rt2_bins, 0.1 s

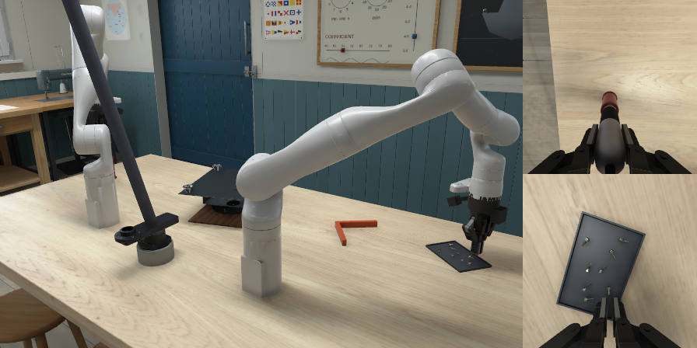R 481 -721 49, 0 0 -100, 94 -34 0, 7. L 351 725 185, 0 0 -100, 0 -100 0, 31. Camera -679 -907 599, 75 58 -31, 61 -79 -2

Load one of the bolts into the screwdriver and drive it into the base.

0 128 128 124 128 128 130 230 128 128 128 128 128 128 191
